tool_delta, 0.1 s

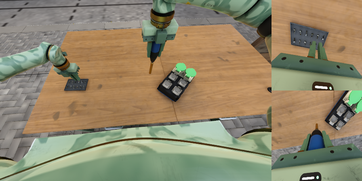R 80 281 325, 1 100 -1, 100 -1 9, 36. L -394 503 346, 0 100 0, 100 0 3, 9. Base. Camera 568, 0 89 45, 100 0 0

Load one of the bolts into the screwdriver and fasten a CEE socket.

R513447497501502500490 L499500510500500500501 B500500500
